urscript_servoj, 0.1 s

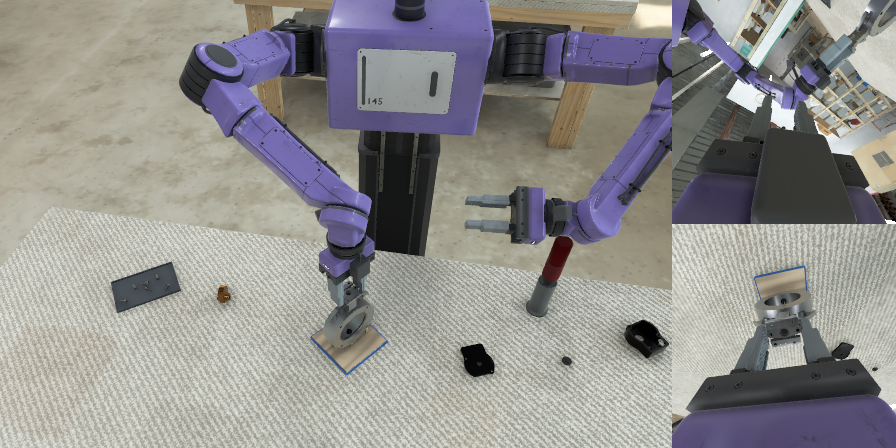R joints 112 23 55 94 -50 -73 34, 509 -80 179, 2 2 -100, -74 68 0, 46. L joints 129 68 25 116 42 -66 100, 421 139 322, 1 -100 0, 86 1 -50, 34. Torso joints 785. Camera 1136 -5 1008, -69 -10 -72, -12 99 -3
servoj([1.9467, 0.3952, 0.9595, 1.6492, -0.8764, -1.2806, 0.5963]) # right
rq_move(129) # right
servoj([2.2452, 1.1782, 0.4412, 2.0269, 0.7378, -1.1483, 1.7420]) # left
rq_move(163) # left
set_torso([0.785])

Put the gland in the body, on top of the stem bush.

servoj([1.9462, 0.3946, 0.9595, 1.6482, -0.8762, -1.2806, 0.5960]) # right
rq_move(91) # right
servoj([2.2464, 1.1780, 0.4405, 2.0266, 0.7368, -1.1479, 1.7433]) # left
